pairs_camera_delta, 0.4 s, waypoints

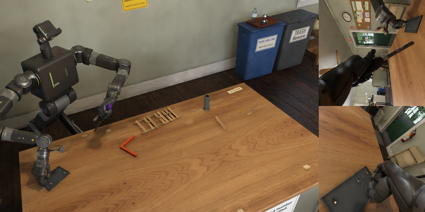R -616 405 1544, 0 78 62, -20 61 -77, 4, tips 18 33 106, 18 61 108, 6 44 74, -10 40 66, -21 39 60. L -281 86 1549, 36 89 -29, 75 -8 66, 0, tips 64 -96 79, 21 -30 75, 5 -27 64, -11 -25 60, -29 -45 74. Base. Camera 2001, -5 -80 -59

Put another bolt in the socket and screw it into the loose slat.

R: position x=+6 y=+5 z=+0 rotation rx=-1.5 ry=+3.3 rz=-0.3 grip=-1 thumb thumb_x=+0 thumb_y=+0 thumb_z=+0 index index_x=+0 index_y=+0 index_z=+0 middle middle_x=+0 middle_y=+0 middle_z=+0 ring ring_x=+0 ring_y=+0 ring_z=+0 little little_x=+0 little_y=+0 little_z=+0 | L: position x=+0 y=-1 z=+0 rotation rx=+0.2 ry=-0.1 rz=+0.1 thumb thumb_x=+0 thumb_y=+0 thumb_z=+1 index index_x=+0 index_y=+0 index_z=-3 middle middle_x=+0 middle_y=-2 middle_z=-2 ring ring_x=+0 ring_y=-1 ring_z=-3 little little_x=+0 little_y=+0 little_z=+0 | base forward=+0 left=+0 turn_left=+0.0
